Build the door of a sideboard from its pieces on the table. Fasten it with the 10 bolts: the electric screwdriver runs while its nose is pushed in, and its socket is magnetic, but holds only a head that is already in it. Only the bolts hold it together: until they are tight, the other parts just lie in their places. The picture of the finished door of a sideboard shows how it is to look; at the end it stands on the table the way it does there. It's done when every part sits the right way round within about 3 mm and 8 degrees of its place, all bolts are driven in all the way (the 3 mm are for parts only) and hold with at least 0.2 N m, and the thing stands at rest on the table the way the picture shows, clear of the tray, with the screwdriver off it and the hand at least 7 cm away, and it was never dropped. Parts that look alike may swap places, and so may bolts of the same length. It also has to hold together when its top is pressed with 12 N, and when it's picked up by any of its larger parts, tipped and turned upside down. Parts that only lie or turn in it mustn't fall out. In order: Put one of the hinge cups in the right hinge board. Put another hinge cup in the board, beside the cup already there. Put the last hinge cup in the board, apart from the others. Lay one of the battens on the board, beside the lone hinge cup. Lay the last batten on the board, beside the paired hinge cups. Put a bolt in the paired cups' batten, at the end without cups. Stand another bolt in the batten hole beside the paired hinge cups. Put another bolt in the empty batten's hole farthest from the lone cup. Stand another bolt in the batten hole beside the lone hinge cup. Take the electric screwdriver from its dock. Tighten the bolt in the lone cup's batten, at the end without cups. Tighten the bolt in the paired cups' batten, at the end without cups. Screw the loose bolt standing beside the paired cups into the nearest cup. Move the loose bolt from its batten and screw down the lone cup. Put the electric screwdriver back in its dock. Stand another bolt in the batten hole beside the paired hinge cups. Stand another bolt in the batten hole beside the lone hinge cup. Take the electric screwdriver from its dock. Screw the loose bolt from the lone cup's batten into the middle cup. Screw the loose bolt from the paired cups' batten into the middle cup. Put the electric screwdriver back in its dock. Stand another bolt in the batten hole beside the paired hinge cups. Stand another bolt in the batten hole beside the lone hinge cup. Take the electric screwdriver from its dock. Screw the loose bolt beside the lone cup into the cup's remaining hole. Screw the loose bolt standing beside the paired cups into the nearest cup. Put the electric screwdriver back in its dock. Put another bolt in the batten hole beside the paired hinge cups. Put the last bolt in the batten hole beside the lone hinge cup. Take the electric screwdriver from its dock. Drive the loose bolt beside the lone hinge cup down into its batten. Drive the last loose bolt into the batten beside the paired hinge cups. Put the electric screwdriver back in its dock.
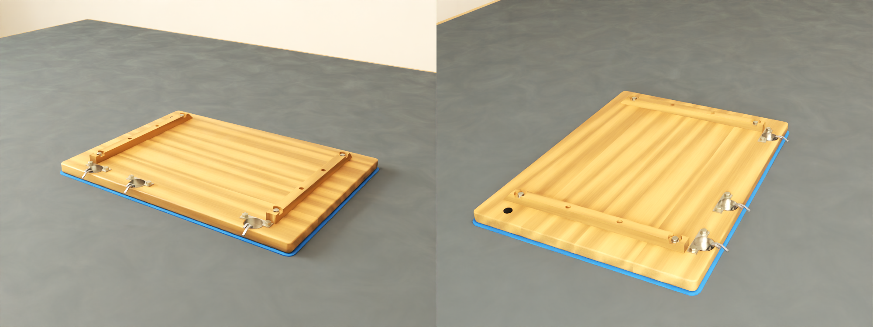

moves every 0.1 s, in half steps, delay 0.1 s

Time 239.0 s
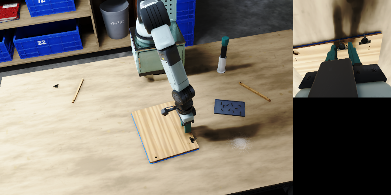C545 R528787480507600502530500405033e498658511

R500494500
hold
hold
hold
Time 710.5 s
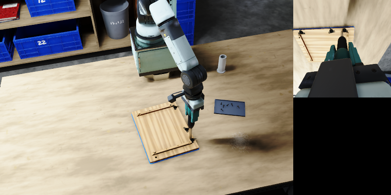C545 R532753468500600501543501410036e497642520

R498508500
hold
hold
hold
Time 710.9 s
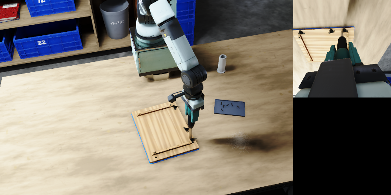C545 R531753468500600500543500410036e497642520

hold
hold
hold
hold
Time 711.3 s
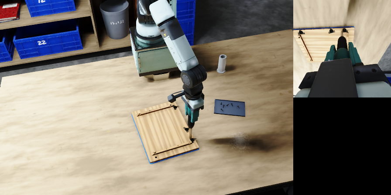C545 R531753468500600500543500410036e497642520

hold
hold
hold
hold
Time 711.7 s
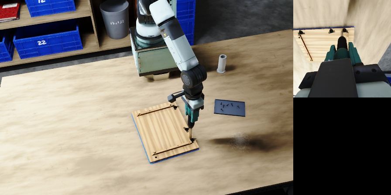C545 R531753468500600500543500410036e497642520

hold
hold
hold
hold
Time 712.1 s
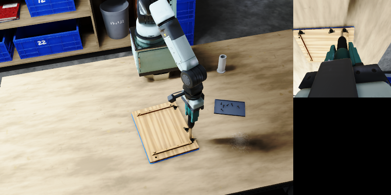C545 R531753468500600500543500410036e497642520

hold
hold
hold
hold
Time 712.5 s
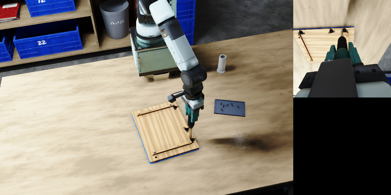C545 R531753468500600500543500410036e497642520

hold
hold
hold
hold
hold
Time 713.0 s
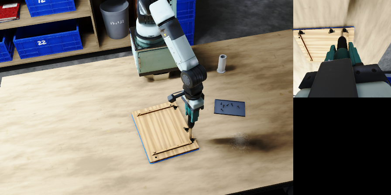C545 R531753468500600500543500410036e497642520

hold
hold
hold
hold
